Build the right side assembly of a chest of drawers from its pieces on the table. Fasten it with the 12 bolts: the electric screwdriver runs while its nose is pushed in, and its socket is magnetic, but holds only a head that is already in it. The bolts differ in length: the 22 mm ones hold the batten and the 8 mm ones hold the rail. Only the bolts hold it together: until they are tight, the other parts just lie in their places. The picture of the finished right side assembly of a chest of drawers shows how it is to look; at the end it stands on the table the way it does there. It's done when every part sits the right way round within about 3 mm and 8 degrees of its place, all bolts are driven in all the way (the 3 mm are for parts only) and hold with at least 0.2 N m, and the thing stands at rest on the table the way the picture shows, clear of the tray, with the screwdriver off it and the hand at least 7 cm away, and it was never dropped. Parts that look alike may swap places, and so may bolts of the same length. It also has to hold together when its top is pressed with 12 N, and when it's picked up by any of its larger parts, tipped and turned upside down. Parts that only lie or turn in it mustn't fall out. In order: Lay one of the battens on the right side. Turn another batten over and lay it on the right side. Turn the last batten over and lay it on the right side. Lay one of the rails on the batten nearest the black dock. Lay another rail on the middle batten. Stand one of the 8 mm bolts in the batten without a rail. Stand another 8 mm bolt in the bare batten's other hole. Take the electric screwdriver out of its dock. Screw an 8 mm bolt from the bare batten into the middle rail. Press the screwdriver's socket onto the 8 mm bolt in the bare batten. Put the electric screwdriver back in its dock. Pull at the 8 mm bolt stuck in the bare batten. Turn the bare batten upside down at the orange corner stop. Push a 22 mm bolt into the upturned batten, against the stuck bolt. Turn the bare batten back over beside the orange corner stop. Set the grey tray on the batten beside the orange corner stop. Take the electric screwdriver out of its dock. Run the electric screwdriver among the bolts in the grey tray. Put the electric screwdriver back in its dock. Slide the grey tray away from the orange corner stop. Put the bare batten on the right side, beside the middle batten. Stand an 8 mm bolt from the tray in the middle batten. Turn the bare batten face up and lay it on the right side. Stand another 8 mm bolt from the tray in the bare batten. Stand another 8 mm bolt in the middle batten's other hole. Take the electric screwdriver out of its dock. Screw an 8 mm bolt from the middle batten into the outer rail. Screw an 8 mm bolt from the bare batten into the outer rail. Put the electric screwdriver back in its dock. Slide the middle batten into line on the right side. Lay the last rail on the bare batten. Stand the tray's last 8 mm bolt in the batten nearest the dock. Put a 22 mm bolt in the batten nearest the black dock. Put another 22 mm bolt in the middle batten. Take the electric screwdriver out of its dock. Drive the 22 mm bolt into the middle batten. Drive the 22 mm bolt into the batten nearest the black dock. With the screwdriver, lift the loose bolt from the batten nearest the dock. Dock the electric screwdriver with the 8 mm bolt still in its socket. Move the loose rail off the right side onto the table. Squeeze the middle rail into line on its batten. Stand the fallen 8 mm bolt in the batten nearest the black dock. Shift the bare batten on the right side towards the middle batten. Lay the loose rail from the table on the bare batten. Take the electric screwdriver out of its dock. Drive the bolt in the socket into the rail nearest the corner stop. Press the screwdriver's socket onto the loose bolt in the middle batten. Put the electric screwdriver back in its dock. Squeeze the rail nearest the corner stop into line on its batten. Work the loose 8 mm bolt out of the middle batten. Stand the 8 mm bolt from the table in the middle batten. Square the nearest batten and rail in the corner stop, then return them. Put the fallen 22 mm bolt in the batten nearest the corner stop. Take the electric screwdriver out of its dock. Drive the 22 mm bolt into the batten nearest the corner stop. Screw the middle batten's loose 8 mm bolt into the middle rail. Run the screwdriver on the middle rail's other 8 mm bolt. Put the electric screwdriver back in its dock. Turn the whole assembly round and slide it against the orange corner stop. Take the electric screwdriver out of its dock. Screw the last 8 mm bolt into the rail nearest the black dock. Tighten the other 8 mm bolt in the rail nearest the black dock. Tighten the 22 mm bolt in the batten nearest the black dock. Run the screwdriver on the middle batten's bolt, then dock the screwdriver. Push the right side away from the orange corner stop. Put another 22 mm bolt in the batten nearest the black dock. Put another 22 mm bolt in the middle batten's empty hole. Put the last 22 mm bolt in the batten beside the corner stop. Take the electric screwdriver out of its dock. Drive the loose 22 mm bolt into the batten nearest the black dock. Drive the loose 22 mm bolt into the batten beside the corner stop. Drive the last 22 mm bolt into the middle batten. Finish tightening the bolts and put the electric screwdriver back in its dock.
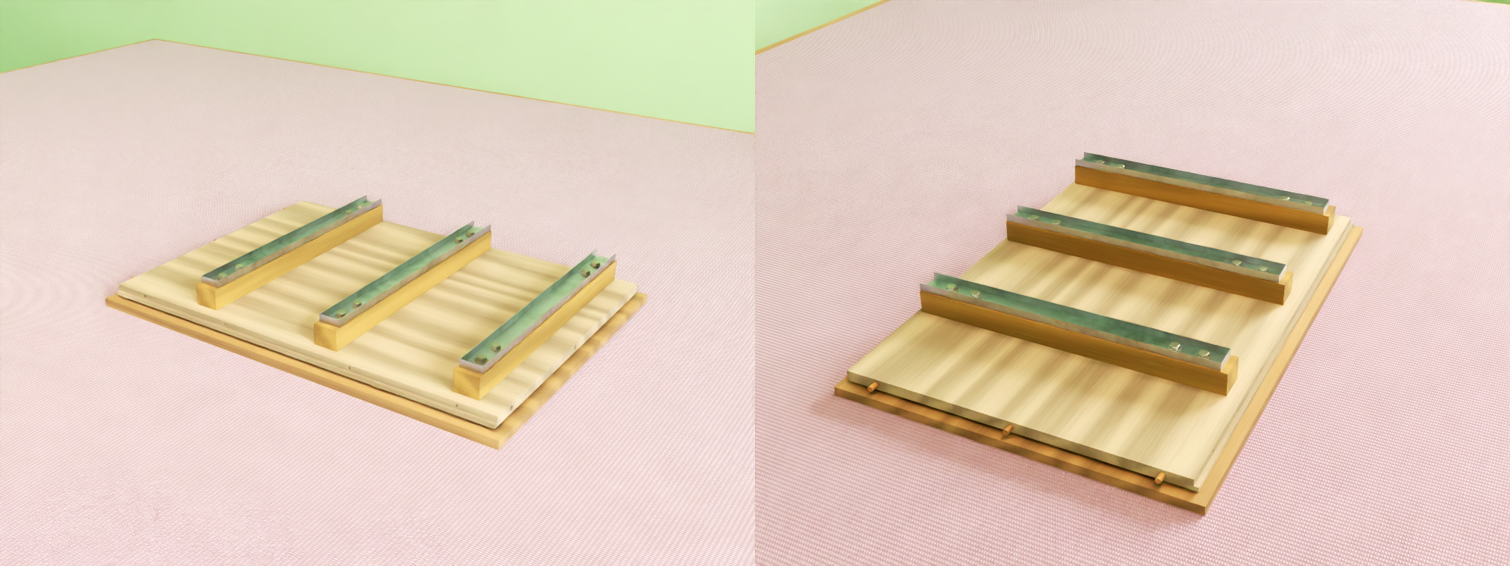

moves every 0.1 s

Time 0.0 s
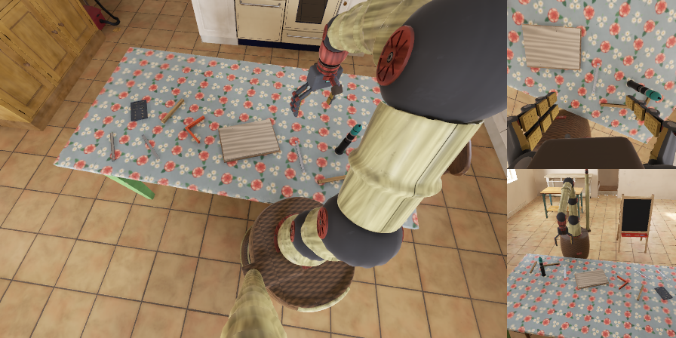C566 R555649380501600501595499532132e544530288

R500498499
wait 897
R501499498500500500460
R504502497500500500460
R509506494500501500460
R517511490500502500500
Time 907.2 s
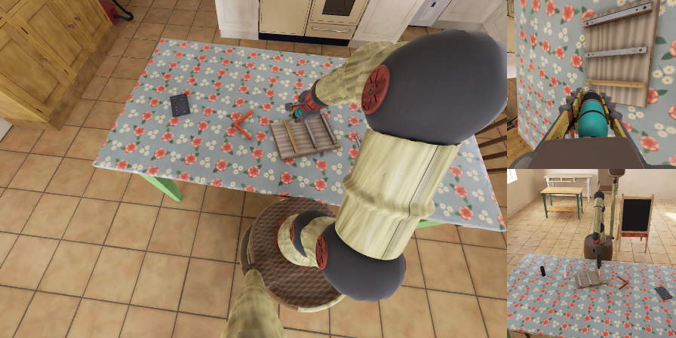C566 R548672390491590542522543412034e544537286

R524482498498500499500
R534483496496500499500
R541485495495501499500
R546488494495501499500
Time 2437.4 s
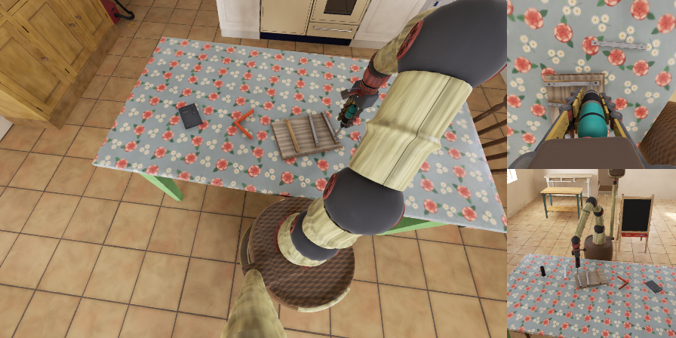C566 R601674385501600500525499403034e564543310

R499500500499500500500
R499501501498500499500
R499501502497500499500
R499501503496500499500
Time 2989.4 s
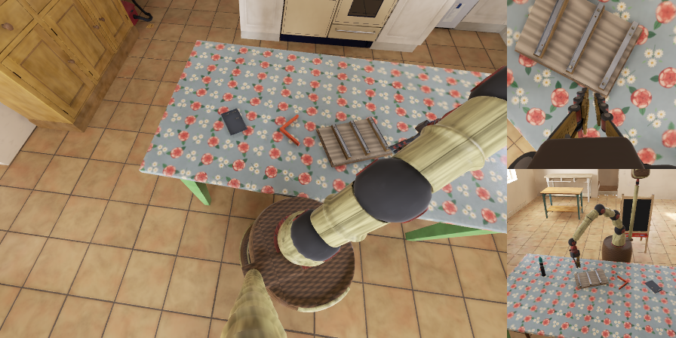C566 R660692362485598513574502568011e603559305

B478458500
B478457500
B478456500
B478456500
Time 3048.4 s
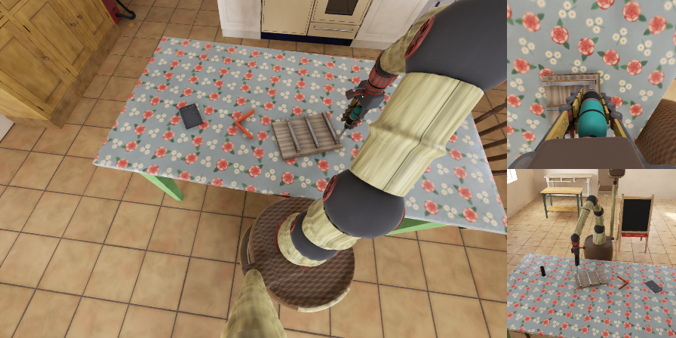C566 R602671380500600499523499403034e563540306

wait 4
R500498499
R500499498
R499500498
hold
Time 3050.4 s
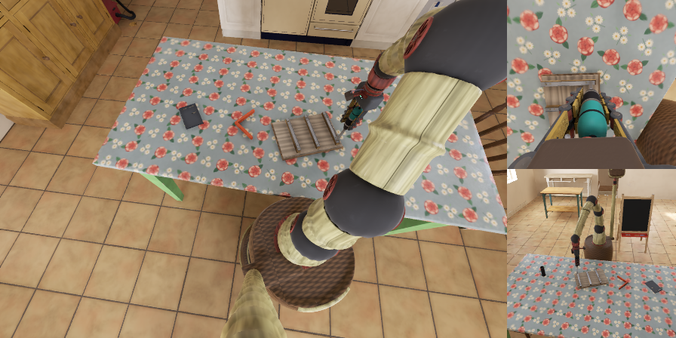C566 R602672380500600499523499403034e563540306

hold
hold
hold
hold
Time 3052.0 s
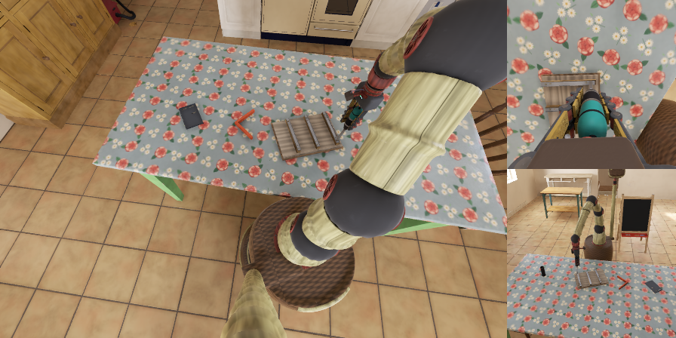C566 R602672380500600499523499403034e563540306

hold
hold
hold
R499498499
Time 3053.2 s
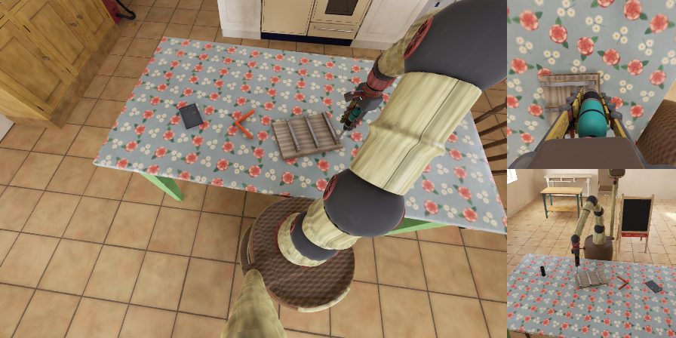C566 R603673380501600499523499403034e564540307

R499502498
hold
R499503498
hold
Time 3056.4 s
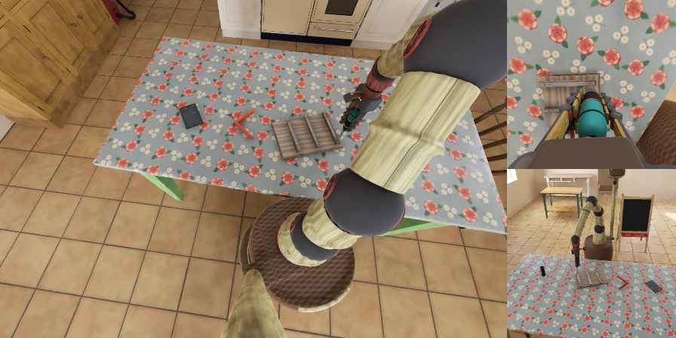C566 R603674380500600499523499403034e564541308

hold
hold
hold
hold
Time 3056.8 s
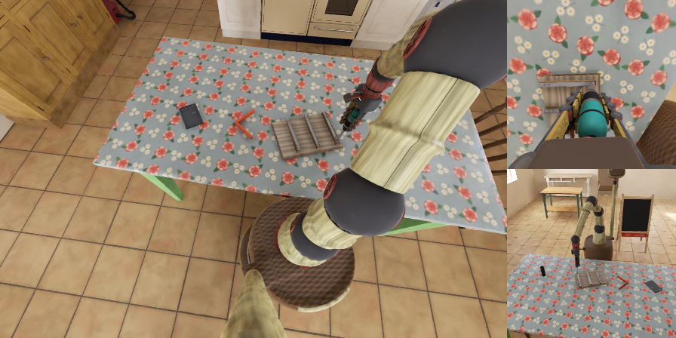C566 R603675380500600499523499403034e564541308

hold
R499503498
hold
R499502498501501500500
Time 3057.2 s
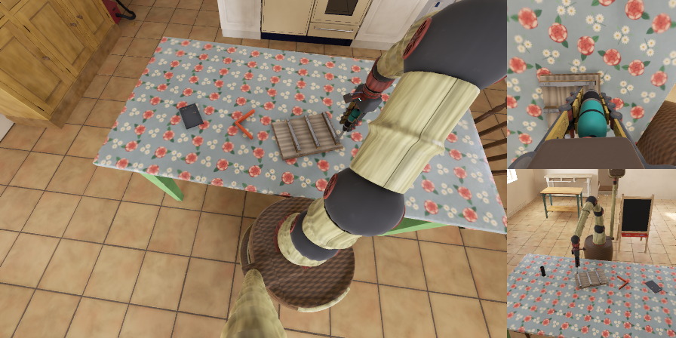C566 R603675380500600499524499403034e564541308

hold
R499503498
R499503498
hold
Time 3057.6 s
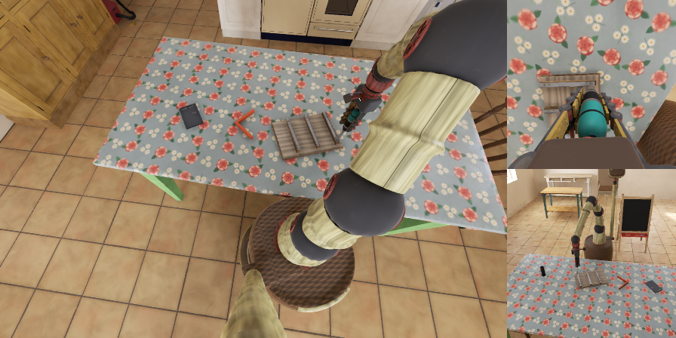C566 R603675380500600499523499403034e564541308

hold
hold
hold
R499502498500498500500
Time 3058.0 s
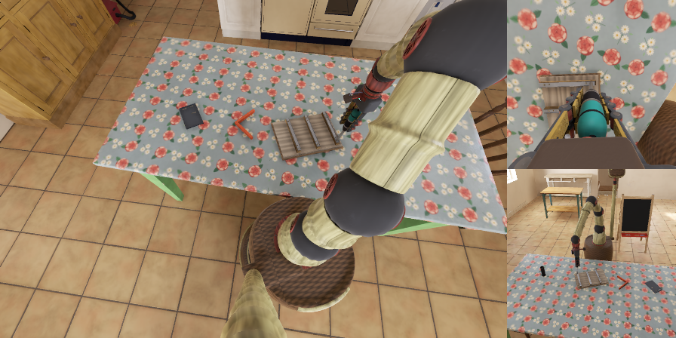C566 R603675380500600499523499403034e564541308

R499500498500495500500
R499492498501494500500
R499478497501496500500
R501471498
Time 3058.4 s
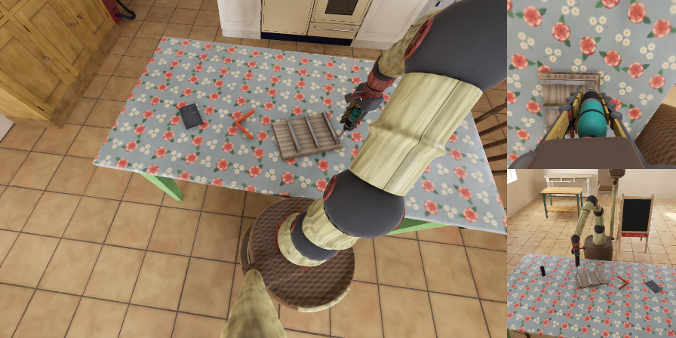C566 R602671380501600500529500404034e563540305

R503475499
R504488500
hold
hold
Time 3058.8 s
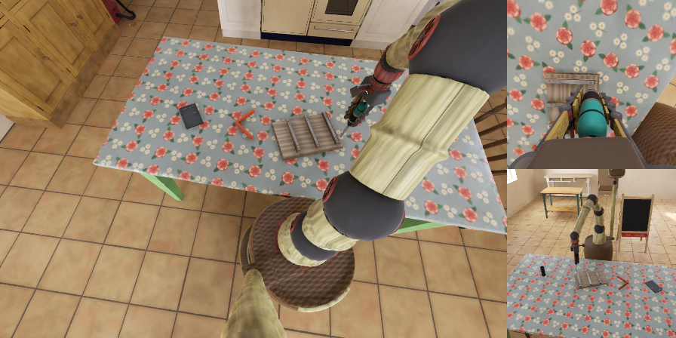C566 R604665380500600500529500404034e563538304

hold
R499496498
R499496498500500500500
hold
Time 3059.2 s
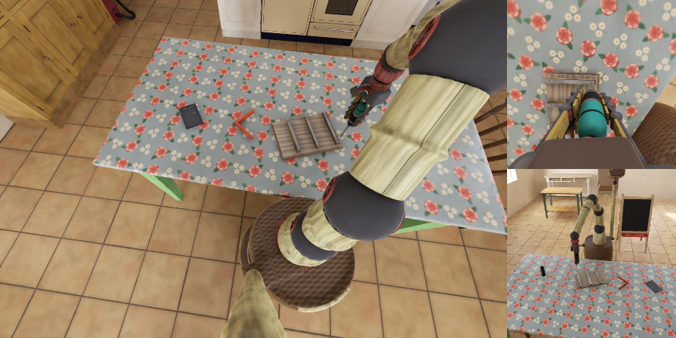C566 R604665380500600500529500404034e562538303

hold
hold
hold
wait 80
R499498502
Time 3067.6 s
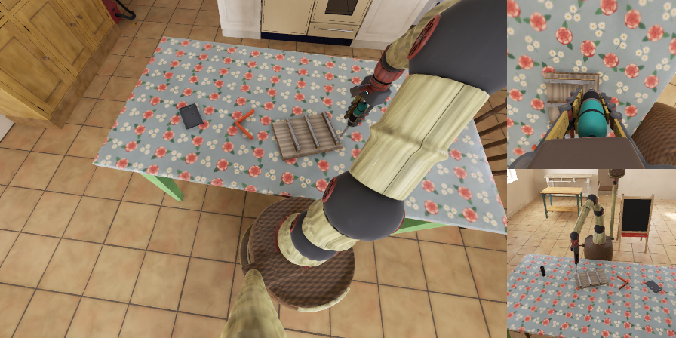C566 R604665380500600500529500404034e562538303

R498498507500501500500
R496499516500503500500
R493500523500505500500
R491500532500506500500
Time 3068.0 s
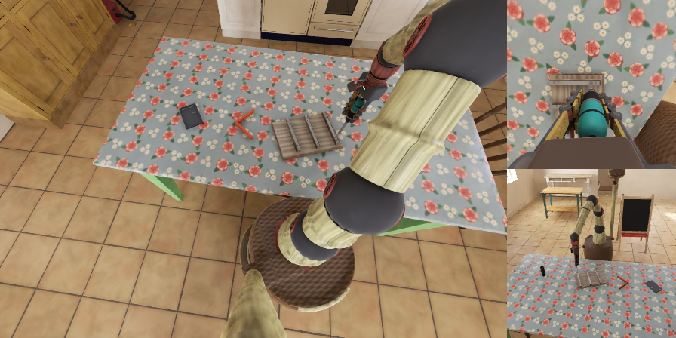C566 R603666385500600499527499404034e563540308

R491501539500507500500
R491500543501508500500
R490500544501509500500
R489499542501508500500
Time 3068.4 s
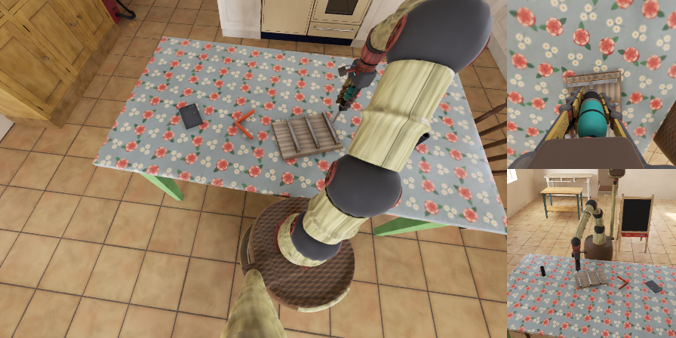C566 R598667404500600498514498401034e564547320

R489502537501507500500
R491504529501506500500
R494503521502505500500
R496502511
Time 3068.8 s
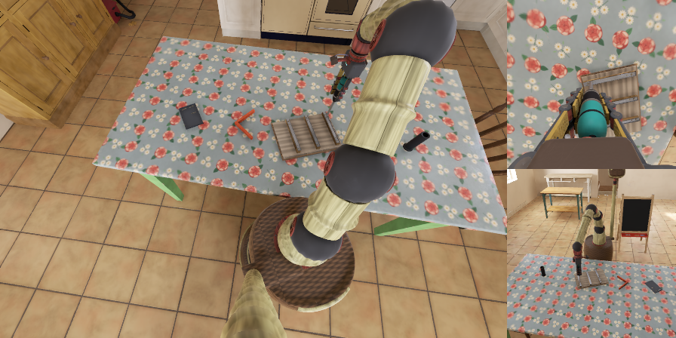C567 R595670417500600498506498400034e564553330

R498502503501501500500
R500501500
R500500500
R500499499
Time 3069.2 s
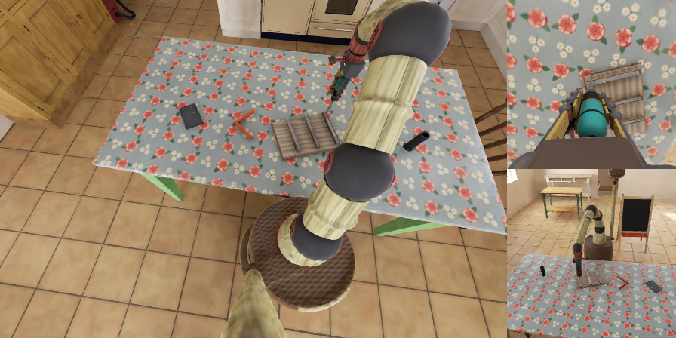C566 R594672419499600499504499400034e564555331

hold
hold
hold
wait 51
R499497499
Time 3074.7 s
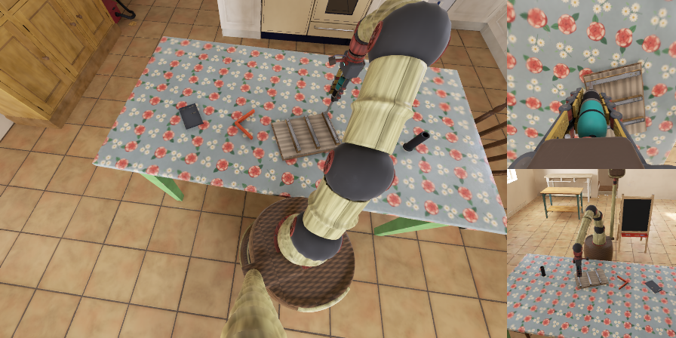C567 R594672419499600499504500400034e564555331

R498497499
hold
R498497499
R498498500
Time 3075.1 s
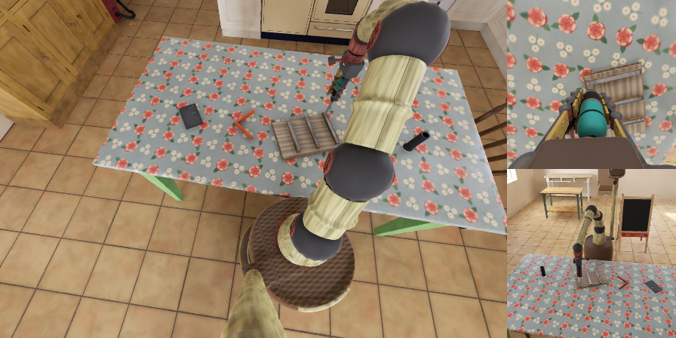C567 R594672419499600499504500400034e564555331

R498498500
hold
hold
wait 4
R499498498
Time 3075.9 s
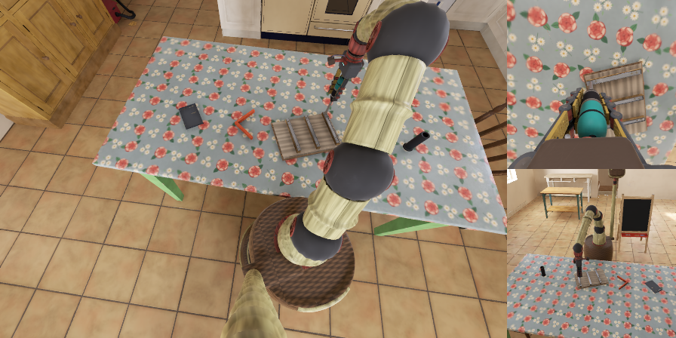C567 R593672420499600499504500400034e564555331

hold
R499499498
R499499499
R499500499
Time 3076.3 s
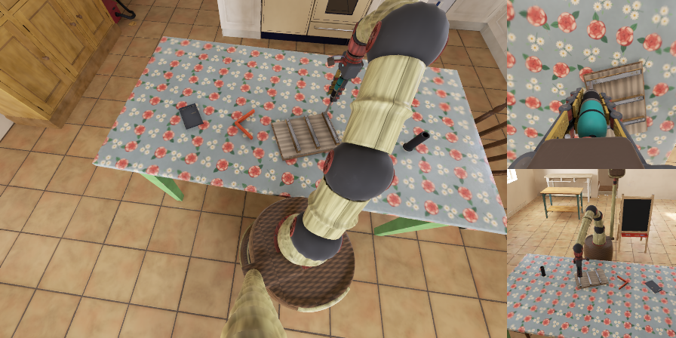C566 R593673420499600499504500400034e564555332

R500500499
R500500498
R499497498
hold
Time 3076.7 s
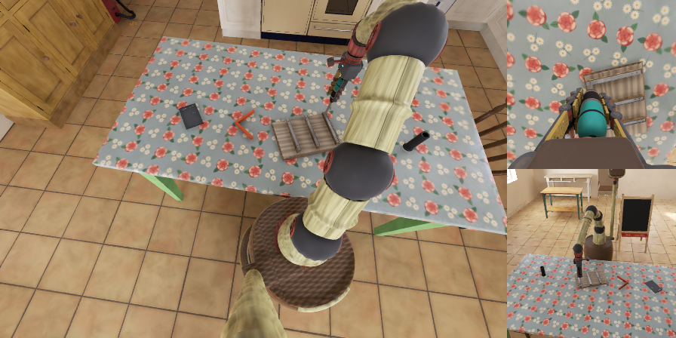C566 R593673420499600499504499400034e564555332

hold
hold
hold
hold
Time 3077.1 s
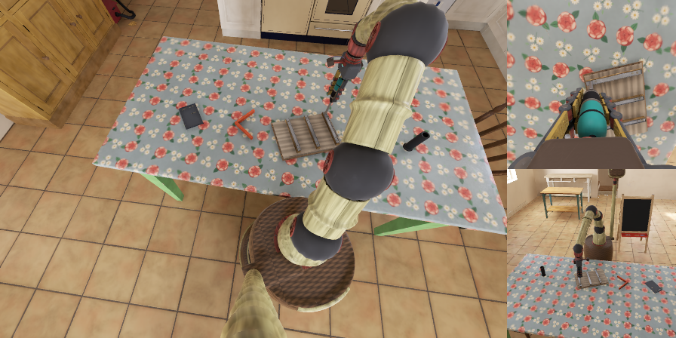C567 R593673419500600499504499400034e564555332

hold
hold
hold
hold
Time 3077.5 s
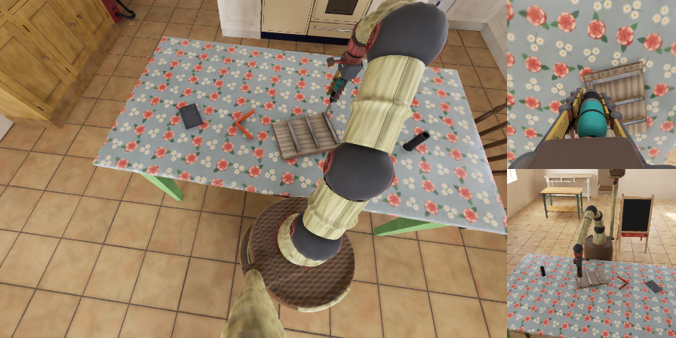C567 R593673419500600499504499400034e564555332

hold
R500497499
hold
hold
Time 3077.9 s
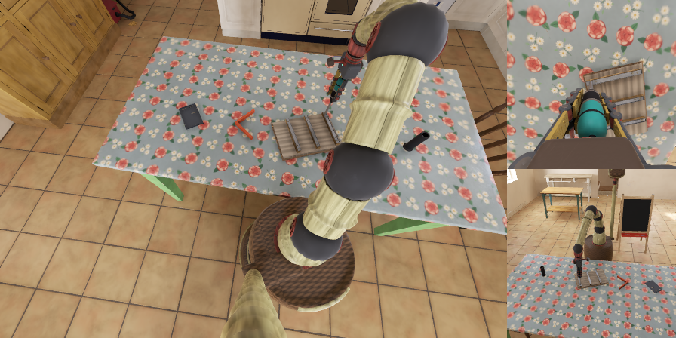C567 R593673420499600499504499400034e564555332

hold
hold
hold
hold
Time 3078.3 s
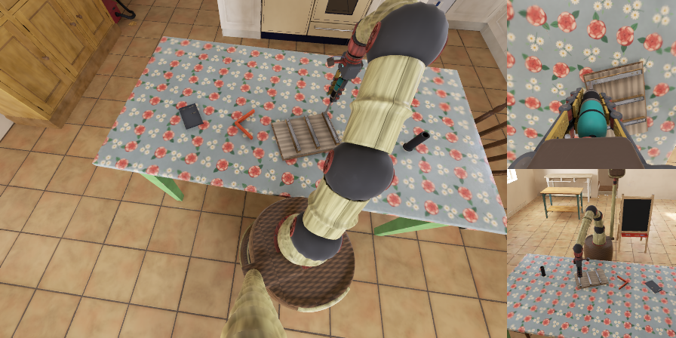C567 R593673420499600499504500400034e564555332

hold
hold
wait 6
R500496498
R500495498
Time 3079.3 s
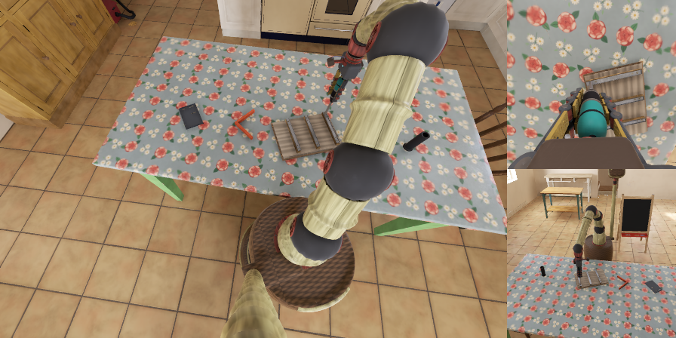C567 R593673419499600499504500400034e564555332

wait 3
R500497498
R500498498
R499499498
R499500498
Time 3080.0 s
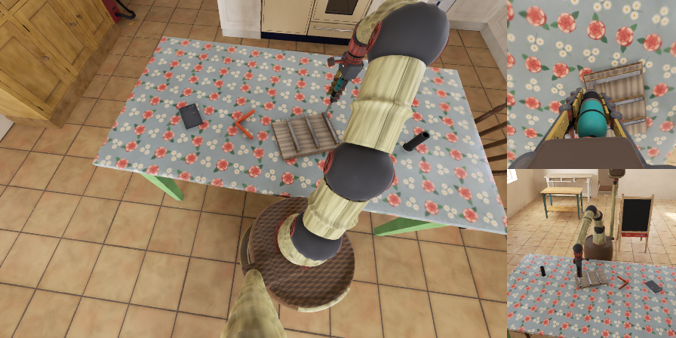C566 R594673419499600500504500400034e564555331

R499500499
R499497499
hold
hold
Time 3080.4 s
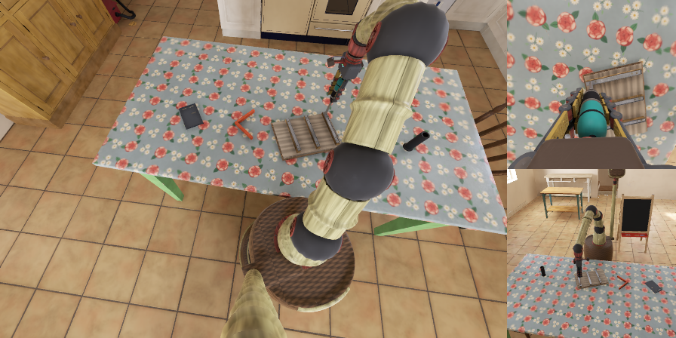C566 R593673419499600499504499400034e564555332

R500497498
hold
hold
hold
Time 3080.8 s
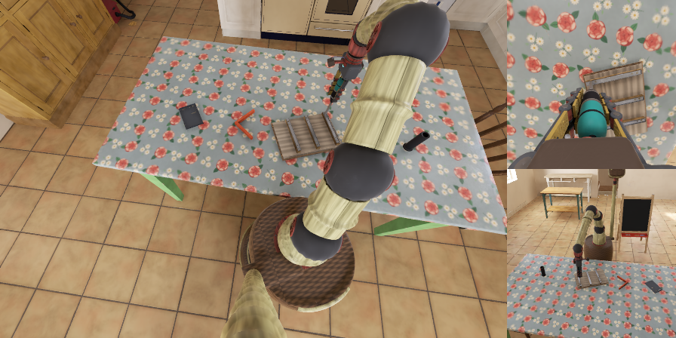C566 R594673419499600500504500400034e564555331

hold
hold
hold
hold
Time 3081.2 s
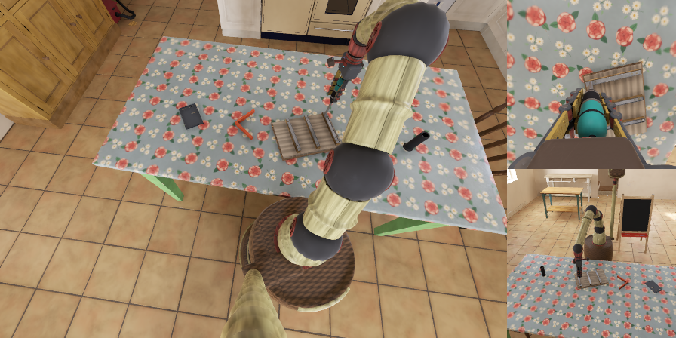C566 R594673419499600499504499400034e564555331

hold
hold
hold
hold
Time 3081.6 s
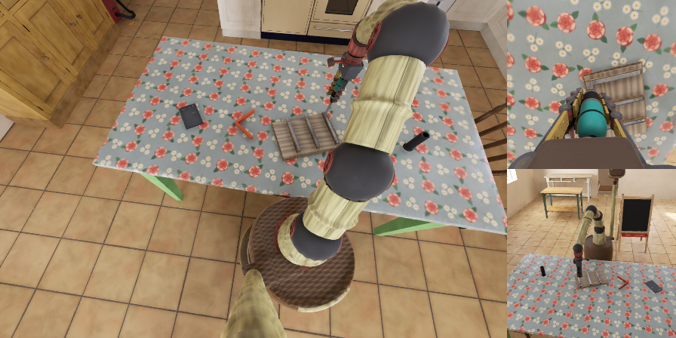C566 R594673419499600499504499400034e564555331

hold
hold
hold
hold
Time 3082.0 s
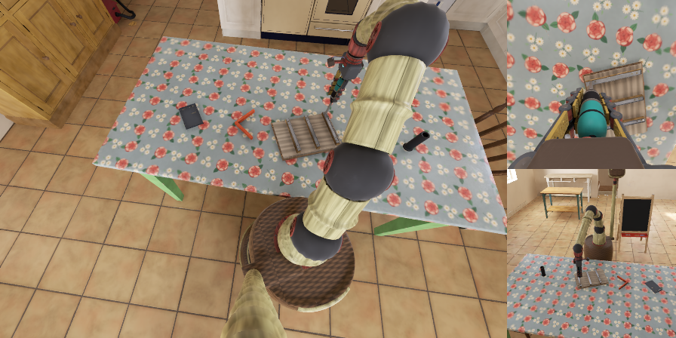C566 R594673419499600499504500400034e564555331

hold
hold
hold
hold
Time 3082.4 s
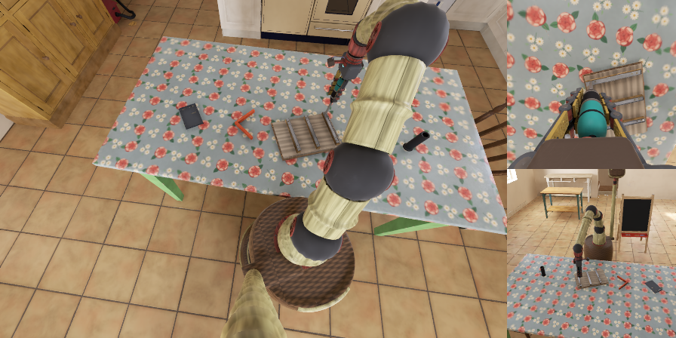C566 R594673419499600499504500400034e564555331

hold
hold
hold
R499497499
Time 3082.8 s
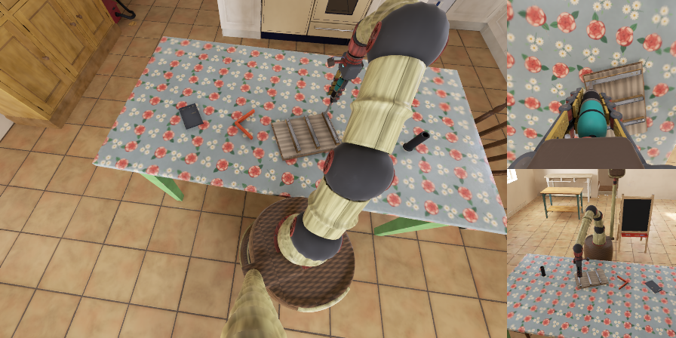C566 R594673419499600499504500400034e564555331

R499496499
R499495499
hold
R500496499
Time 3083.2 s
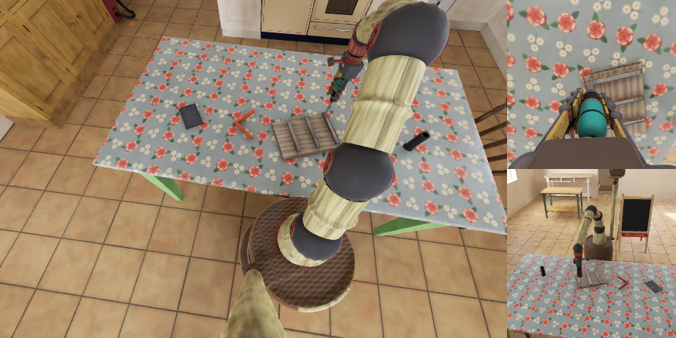C567 R593673419499600499504500400034e564555331

R500497500
hold
R499498499
R499499499
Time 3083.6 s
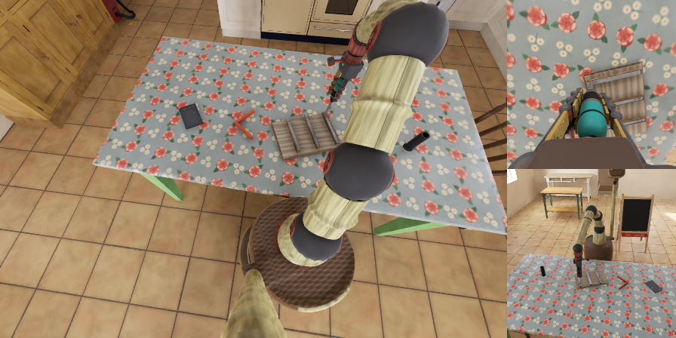C567 R593673420499600499504499400034e564555332

hold
R499499499
R499499499
R499499498
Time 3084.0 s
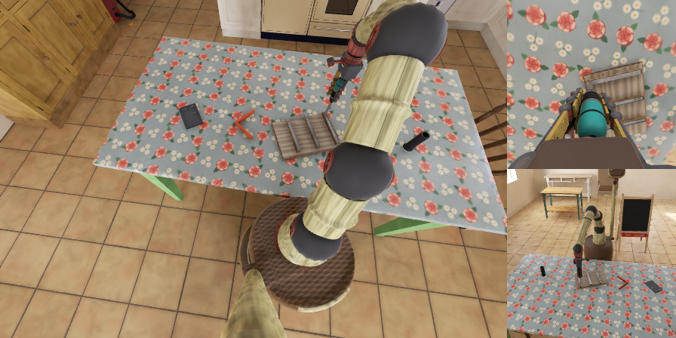C566 R593674420499600499504499400034e564556332

R499496498
hold
hold
R500497499
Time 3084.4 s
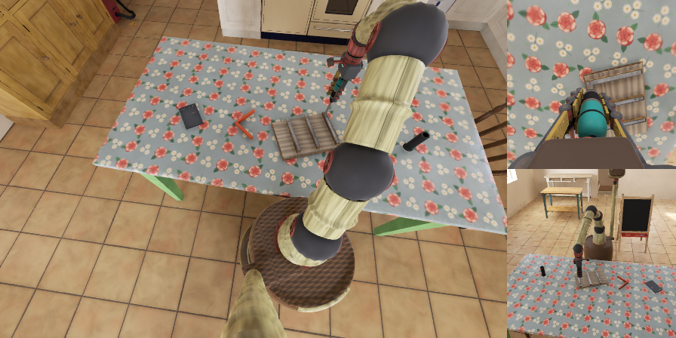C566 R593673420500600500504500400034e564555332

hold
hold
hold
hold
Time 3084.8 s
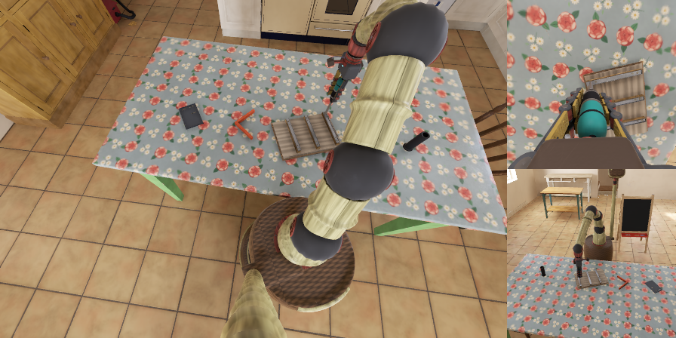C567 R593674420499600499504499400034e564555332

hold
hold
hold
hold
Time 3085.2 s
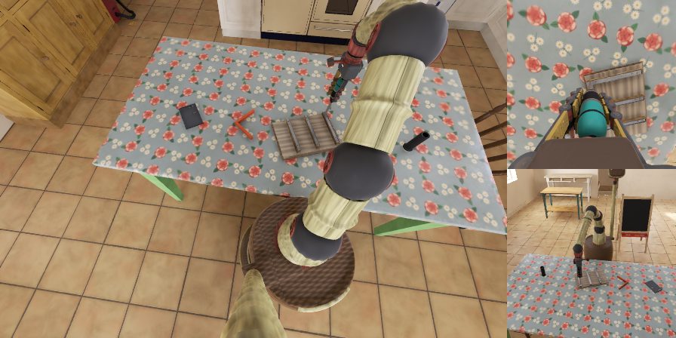C567 R593673420499600499504499400034e564555332

hold
hold
hold
hold
